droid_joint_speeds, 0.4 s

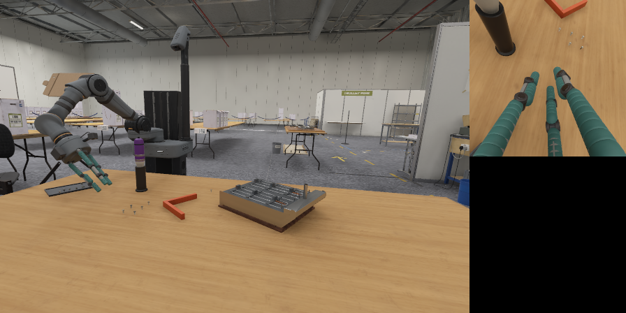R joints -6 19 45 94 29 74 -35, 615 129 819, 1 69 -72, 51 61 60, 34. Torso joints 631. Base. Camera 1300 749 1086, -96 -18 -19, -19 98 2

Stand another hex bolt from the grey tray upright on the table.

[-0.08, 0.12, -0.34, 0.22, -0.42, -0.31, 0.92, 0.73, 0.000, 0.000, 0.000, 0.000]
